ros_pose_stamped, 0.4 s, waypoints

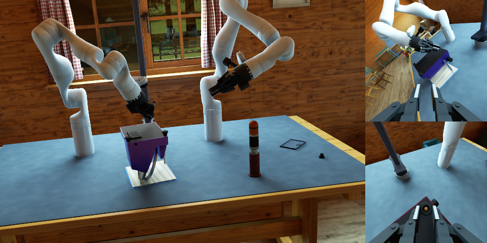R 333 4 242, -58 33 -75, 50 87 1, 23. L 437 280 333, -2 -90 -44, -77 29 -56, 20. Camera 1786 22 599, -96 8 -27, 11 99 -8
right_pose: {position: {x: 0.3331, y: 0.0039, z: 0.2419}, orientation: {x: -0.239, y: -0.903, z: -0.094, w: 0.344}}
right_gripper: {position: 0.0232}
left_pose: {position: {x: 0.4372, y: 0.2802, z: 0.3335}, orientation: {x: 0.360, y: -0.768, z: 0.476, w: 0.233}}
left_gripper: {position: 0.0205}

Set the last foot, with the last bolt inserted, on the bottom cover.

right_pose: {position: {x: 0.3330, y: 0.0036, z: 0.2337}, orientation: {x: -0.239, y: -0.903, z: -0.094, w: 0.344}}
right_gripper: {position: 0.0000}
left_pose: {position: {x: 0.4370, y: 0.3698, z: 0.2860}, orientation: {x: 0.220, y: -0.875, z: 0.417, w: 0.112}}
left_gripper: {position: 0.0245}
